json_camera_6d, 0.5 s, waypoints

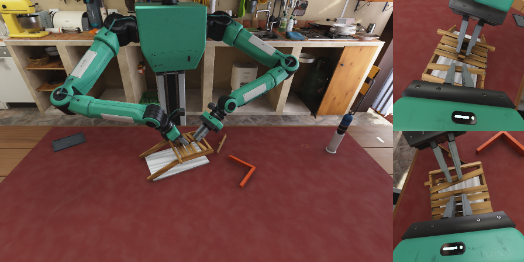R -54 46 943, 53 51 68, 41 54 -73, 17. L 3 29 966, -67 74 1, -56 -50 66, 17. Base. Camera 700, 1 -80 -60
{"right": {"position": [-0.054, 0.046, 0.943], "rotation": [0.739, -0.669, -0.080, 0.414, 0.544, -0.729], "gripper": 0.017}, "left": {"position": [0.003, 0.029, 0.966], "rotation": [-0.493, -0.437, -0.752, -0.558, -0.504, 0.659], "gripper": 0.017}, "base": [0.000, 0.000, 0.000]}

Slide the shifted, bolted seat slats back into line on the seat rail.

{"right": {"position": [-0.055, 0.052, 0.949], "rotation": [0.746, -0.660, -0.085, 0.405, 0.551, -0.730], "gripper": 0.009}, "left": {"position": [-0.003, 0.033, 0.964], "rotation": [-0.529, -0.456, -0.716, -0.489, -0.526, 0.696], "gripper": 0.000}, "base": [0.000, 0.000, 0.000]}
